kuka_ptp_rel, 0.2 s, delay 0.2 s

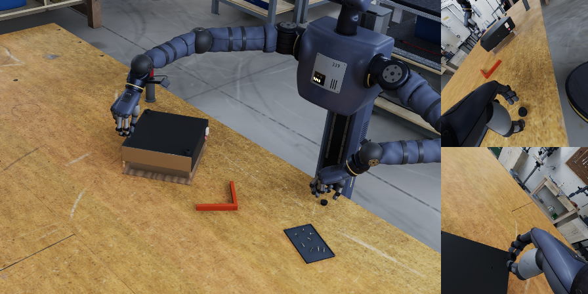R joints 88 42 -85 53 90 -55 -6, 733 -355 160, 0 -1 -100, 96 27 0, 15, tips 14 32 124, 24 61 125, 6 62 125, -10 43 56, -22 42 50. L joints 39 75 -59 126 83 -47 -22, 390 222 43, -1 -1 -100, -44 90 0, 40, tips 15 -19 125, 23 -74 125, 7 -75 126, -10 -40 66, -21 -39 59. Torso joints 617. Base. Camera 1741 876 1152, -64 -53 -55, -67 74 6

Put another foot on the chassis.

R: PTP_REL {A1 -0.91, A2 -0.22, A3 0.09, A4 -0.21, A5 -0.21, A6 0.84, A7 -0.05}
R: GRIP(0.3)
L: GRIP(40.2)
